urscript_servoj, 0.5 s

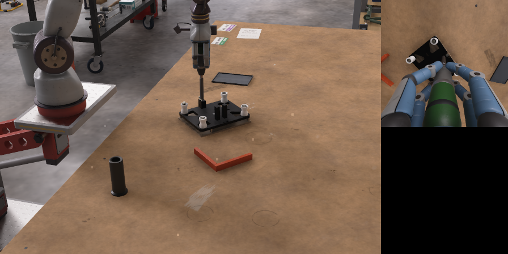R joints -31 20 114 0 45 -73, 706 247 195, 0 0 -100, -23 97 0, 5, tips 21 -11 145, 18 10 145, -18 4 145, -18 -7 146. Torso joints 380. Base. Camera 1272 -1524 928, -29 84 -46, 95 31 -4
servoj([-0.5358, 0.3567, 1.9973, 0.0065, 0.7903, -1.2696])
rq_move(245)
set_thumb([0.021, -0.011, 0.145])
set_index([0.018, 0.010, 0.145])
set_middle([-0.018, 0.004, 0.145])
set_ring([-0.018, -0.007, 0.146])
set_torso([0.380])
set_base([0.000, 0.000, 0.0000])

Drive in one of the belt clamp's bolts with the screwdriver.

servoj([-0.5363, 0.3559, 1.9935, 0.0054, 0.7986, -1.2679])
rq_move(255)
set_thumb([0.019, 0.011, 0.132])
set_index([0.018, -0.023, 0.124])
set_middle([-0.018, -0.028, 0.122])
set_ring([-0.018, 0.025, 0.124])
set_base([0.000, 0.000, 0.0001])
